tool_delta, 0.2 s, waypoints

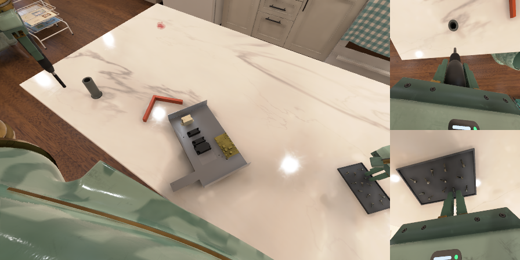R 580 577 185, 9 100 2, -24 0 97, 8. L -485 338 491, -1 100 -1, 61 0 -79, 35. Base. Head 28 58. Camera 600, 0 85 53, 100 0 0

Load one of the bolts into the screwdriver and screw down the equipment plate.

R500499504500500500501 L500500499500500500490 E500500
